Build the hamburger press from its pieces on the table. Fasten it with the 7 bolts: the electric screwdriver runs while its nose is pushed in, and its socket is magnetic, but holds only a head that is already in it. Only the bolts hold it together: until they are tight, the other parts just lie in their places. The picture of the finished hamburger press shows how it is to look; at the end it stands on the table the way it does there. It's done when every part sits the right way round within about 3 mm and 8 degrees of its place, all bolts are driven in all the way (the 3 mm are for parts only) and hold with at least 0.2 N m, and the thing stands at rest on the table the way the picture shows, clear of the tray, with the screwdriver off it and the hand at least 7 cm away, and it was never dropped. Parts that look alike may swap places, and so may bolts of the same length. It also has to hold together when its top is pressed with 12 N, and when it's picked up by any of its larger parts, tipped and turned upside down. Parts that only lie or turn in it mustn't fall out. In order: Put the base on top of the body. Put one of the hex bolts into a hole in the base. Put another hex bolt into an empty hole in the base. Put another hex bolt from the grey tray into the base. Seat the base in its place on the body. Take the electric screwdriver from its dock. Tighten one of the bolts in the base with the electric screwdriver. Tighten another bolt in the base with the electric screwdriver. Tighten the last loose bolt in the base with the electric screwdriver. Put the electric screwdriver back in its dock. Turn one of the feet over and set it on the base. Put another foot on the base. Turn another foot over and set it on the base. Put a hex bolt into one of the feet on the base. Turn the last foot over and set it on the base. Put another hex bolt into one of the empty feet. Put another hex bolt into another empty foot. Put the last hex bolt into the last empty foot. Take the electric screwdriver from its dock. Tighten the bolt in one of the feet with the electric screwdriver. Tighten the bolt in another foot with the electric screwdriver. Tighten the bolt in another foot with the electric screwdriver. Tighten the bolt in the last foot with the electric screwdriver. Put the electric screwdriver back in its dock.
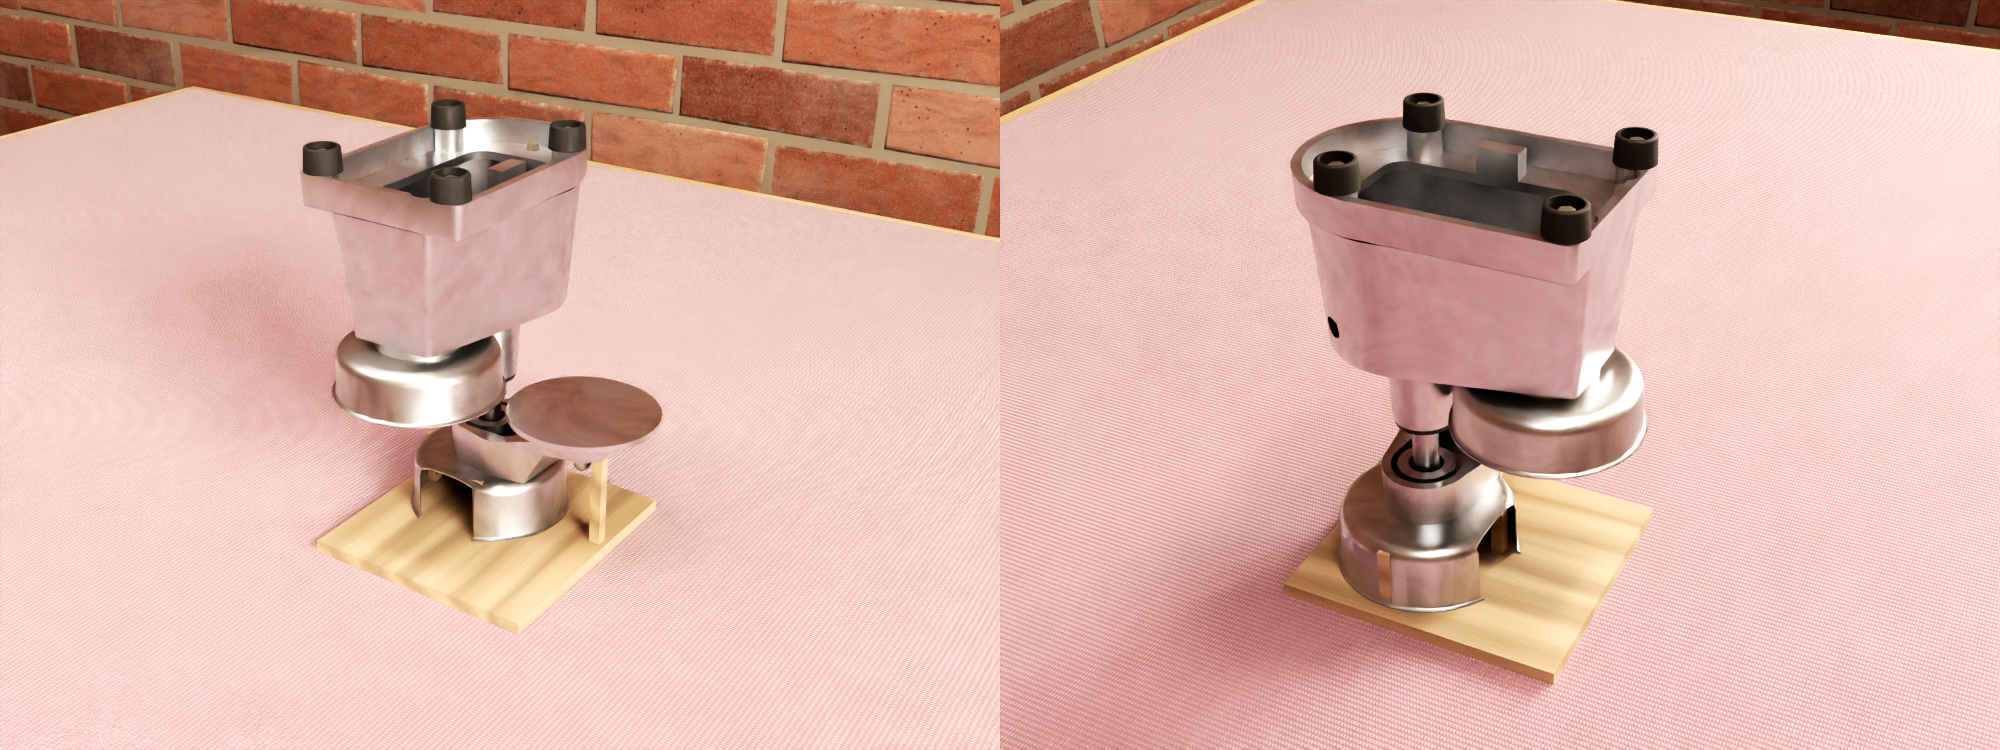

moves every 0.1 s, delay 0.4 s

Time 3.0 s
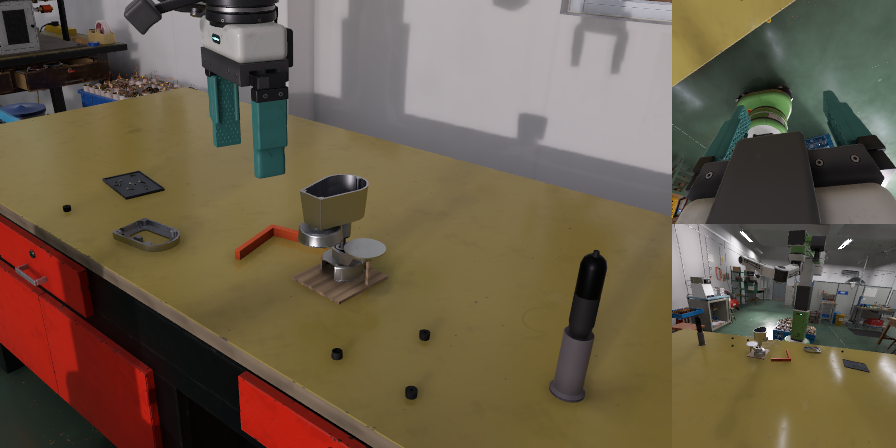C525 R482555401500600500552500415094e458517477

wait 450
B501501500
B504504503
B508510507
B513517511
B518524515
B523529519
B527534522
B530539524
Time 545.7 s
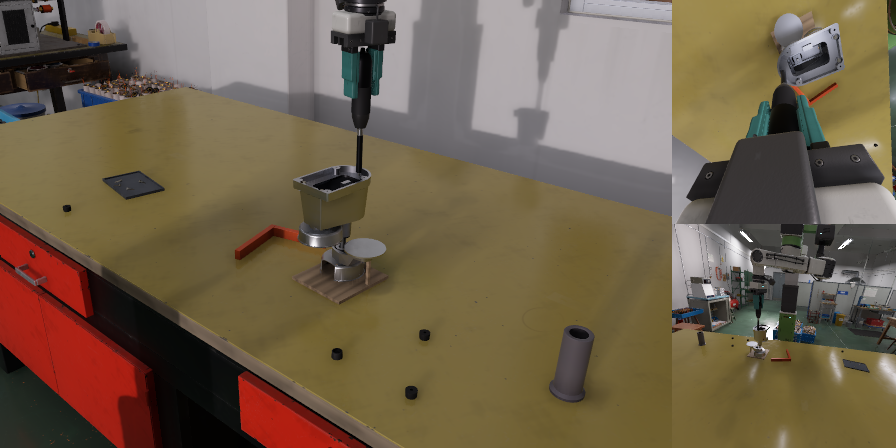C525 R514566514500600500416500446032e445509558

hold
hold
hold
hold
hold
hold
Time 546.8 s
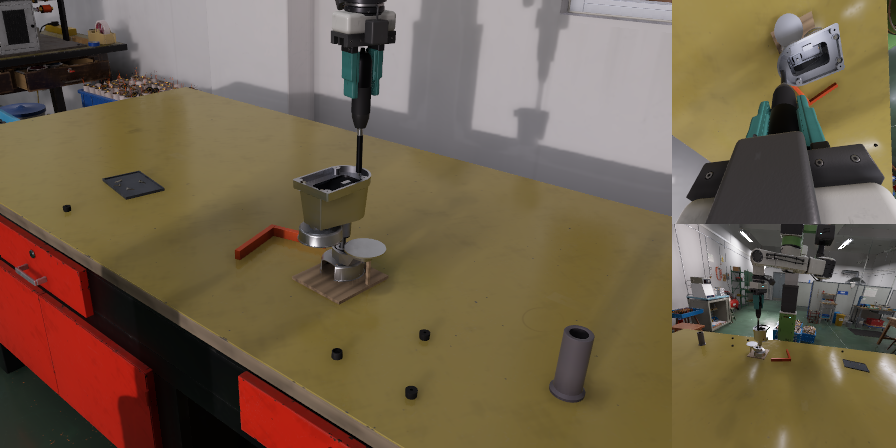C525 R514566514500600500416500446032e445509558

hold
hold
hold
hold
hold
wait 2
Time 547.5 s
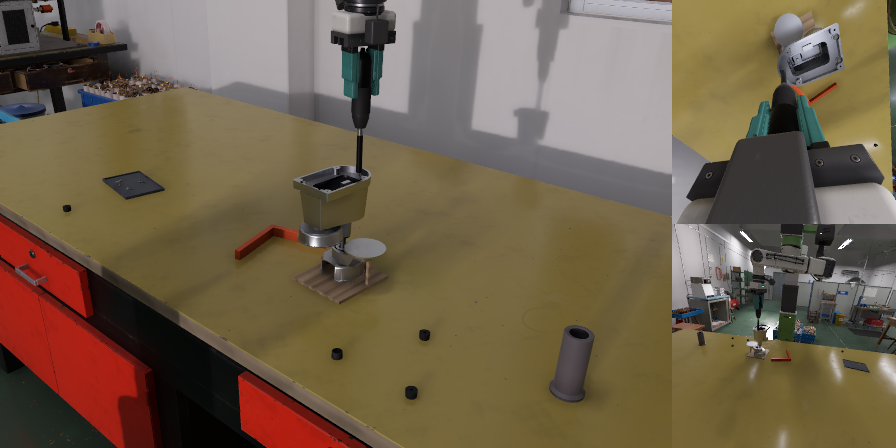C525 R514566514500600500416500446032e445509558

hold
hold
hold
hold
hold
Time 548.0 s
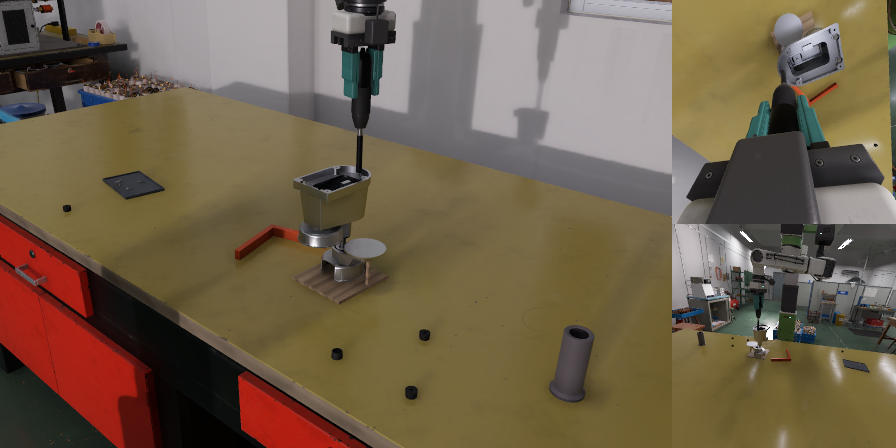C525 R514566514500600500416500446032e445509558

hold
hold
hold
hold
hold
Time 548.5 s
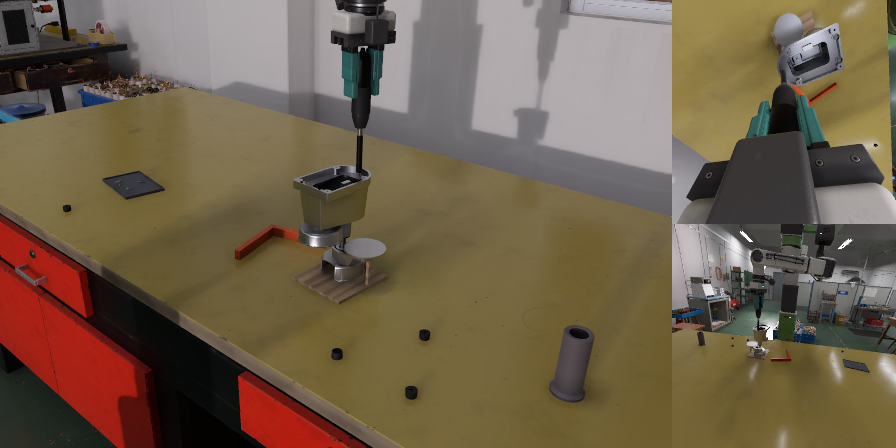C525 R514566514500600500416500446032e445509558

hold
hold
hold
R500500500
R500501500
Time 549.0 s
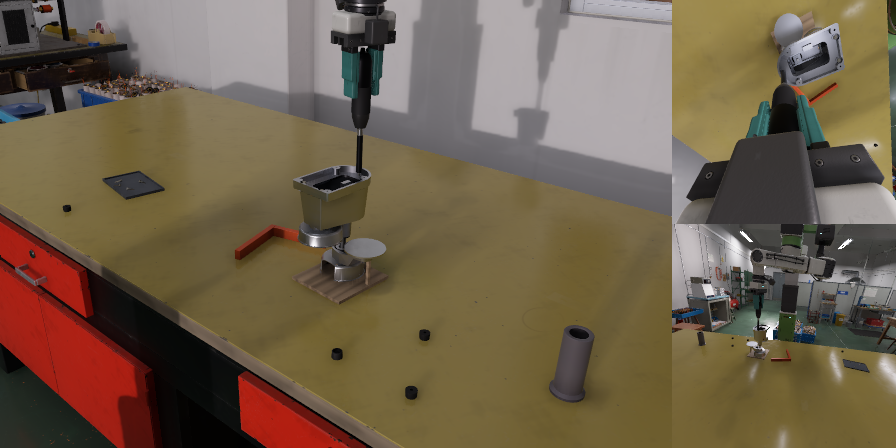C525 R514566514500600500416500446032e445509558

R500502500
hold
R499503500
hold
hold
R500502500
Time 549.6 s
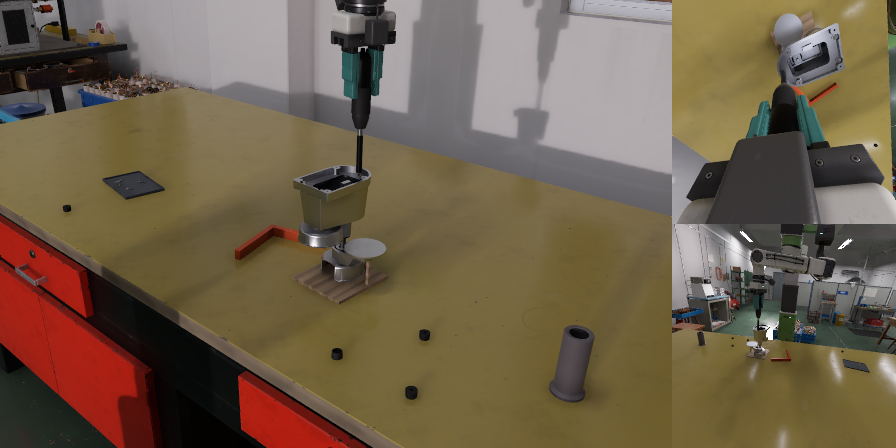C525 R514567514500600500416500446032e445509558

R500503500
hold
hold
hold
R500503500
